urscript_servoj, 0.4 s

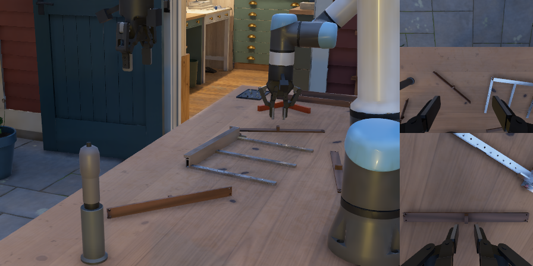R joints 5 -2 139 136 90 74, 402 -255 63, 0 1 -100, 93 36 0, 28. L joints -3 6 92 98 90 -3, 594 311 293, 0 1 -100, 0 -100 -1, 85. Camera 13 1418 513, 35 -89 -29, -93 -37 1
servoj([0.0877, -0.0379, 2.4189, 2.3815, 1.5731, 1.2922]) # right
rq_move(172) # right
servoj([-0.0482, 0.0965, 1.6099, 1.7064, 1.5707, -0.0477]) # left
rq_move(0) # left

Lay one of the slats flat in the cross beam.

servoj([0.1001, 0.0075, 2.4400, 2.4479, 1.5732, 1.3045]) # right
